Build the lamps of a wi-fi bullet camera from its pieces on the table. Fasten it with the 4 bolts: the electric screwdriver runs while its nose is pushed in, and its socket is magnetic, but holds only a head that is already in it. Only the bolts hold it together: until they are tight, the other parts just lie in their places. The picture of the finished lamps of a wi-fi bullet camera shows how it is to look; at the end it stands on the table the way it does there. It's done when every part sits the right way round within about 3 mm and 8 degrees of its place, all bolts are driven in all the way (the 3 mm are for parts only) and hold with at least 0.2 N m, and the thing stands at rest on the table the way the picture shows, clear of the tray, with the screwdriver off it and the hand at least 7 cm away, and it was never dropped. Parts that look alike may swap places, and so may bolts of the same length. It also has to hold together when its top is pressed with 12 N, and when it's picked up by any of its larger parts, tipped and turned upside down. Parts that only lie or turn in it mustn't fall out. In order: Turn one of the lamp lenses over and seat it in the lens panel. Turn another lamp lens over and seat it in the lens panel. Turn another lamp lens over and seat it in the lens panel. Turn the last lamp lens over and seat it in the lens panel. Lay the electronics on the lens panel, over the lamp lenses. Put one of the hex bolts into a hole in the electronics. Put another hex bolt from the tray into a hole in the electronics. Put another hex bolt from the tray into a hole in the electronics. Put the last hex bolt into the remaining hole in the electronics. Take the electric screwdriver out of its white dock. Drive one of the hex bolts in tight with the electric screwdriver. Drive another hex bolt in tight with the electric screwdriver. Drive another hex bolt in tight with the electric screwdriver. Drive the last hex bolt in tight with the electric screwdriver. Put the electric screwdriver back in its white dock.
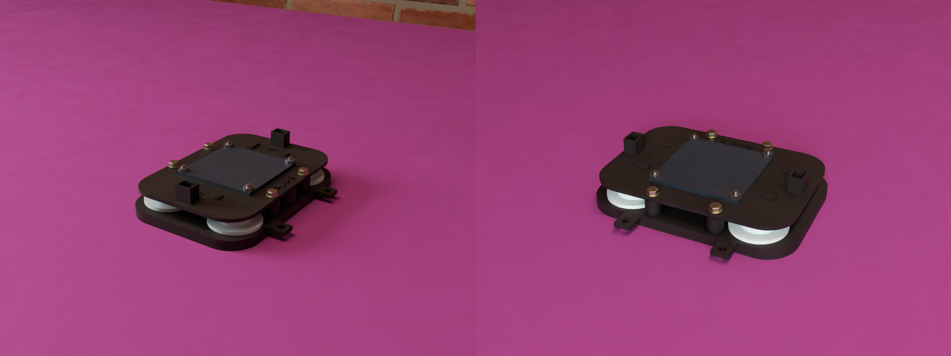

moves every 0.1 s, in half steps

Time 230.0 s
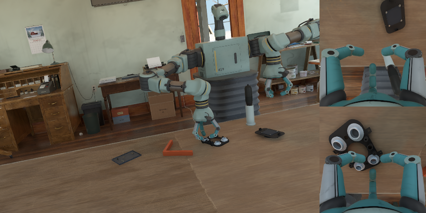C514 R537612535500600500407500537044t500471634i526515635m474515635e480542575 L625579548500600500421500439044t500530633i526485632m474485632e687512579

R593422483498462501500t500475513i518510511m482510511 L563496578
R614424480500452500500t500473511i519511508m481511508 L566496578
R625432478500448500500t500475506i520512503m480512503 L557496567502500499500
R631440479500446500500 L543496552
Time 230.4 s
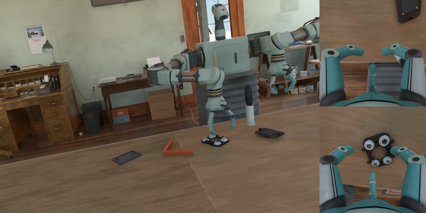C514 R554601532500600500401500513101t500440647i550529647m450529647e491536566 L635578559500600500421500439044t500530633i526485632m474485632e698512586

R638454481500446500500 L527498535
R642470480500444500500t500496500
R646488479500444500500t500498500
R645504478500444500500i501500500
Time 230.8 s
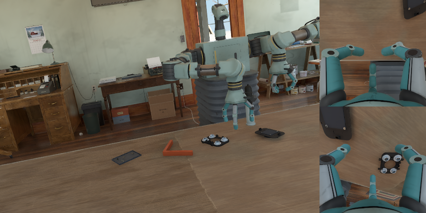C514 R576597528500600500401500484113t500435647i556533647m444532647e510532557 L638578562501600500421501439044t500530633i526485632m474485632e702512588

R641518479500446500500
R631526479497446500500
R613530483499454498500
R593534486499464498500
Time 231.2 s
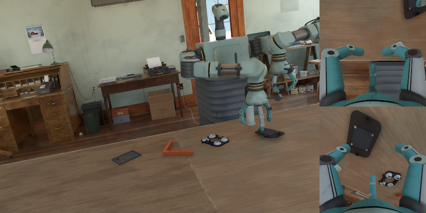C514 R596601524499600500410499457114t500435647i556532647m444532647e531532552 L638578562501600500421501439044t500530633i526485632m474485632e702512588

R565536489499478498500
R541538494499488498500
R519530498
hold
